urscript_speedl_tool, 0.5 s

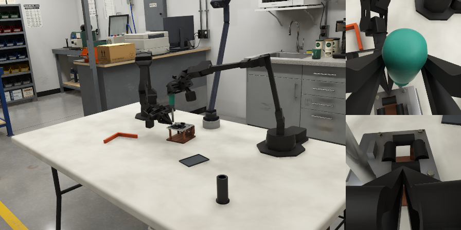R -47 548 1717, 71 47 -53, -60 0 -80, 0. L -32 394 1744, -51 63 59, 76 1 65, 34. Camera 632, -2 28 96, 100 6 0

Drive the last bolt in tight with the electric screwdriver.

speedl(in_tool([0.000, 0.000, 0.000, 0.00, 0.00, 0.00]), a=5) # right
rq_move(255) # right
speedl(in_tool([-0.017, -0.005, 0.007, 0.00, -0.01, -0.01]), a=5) # left
rq_move(162) # left
